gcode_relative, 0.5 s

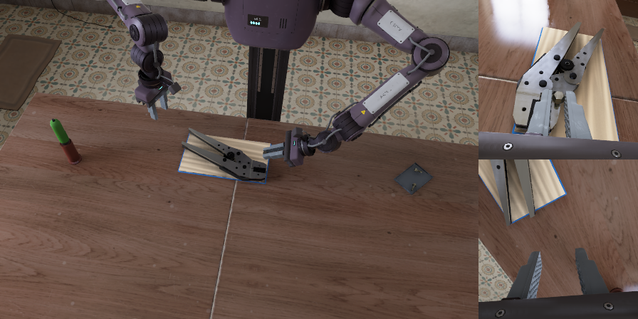R 421 -293 259, 0 0 -100, 92 -39 0, 38. L 413 45 102, -2 -87 -50, -100 -3 9, 14. Base. Camera 1206 58 1170, -58 -8 -81, -15 99 1

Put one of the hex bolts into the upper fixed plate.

T1 G91 G1 X0.0 Y-0.3 Z-0.1
T2 G91 G1 X1.3 Y-11.9 Z-30.5 A-0.9 B-2.4 C-1.0 S0.1
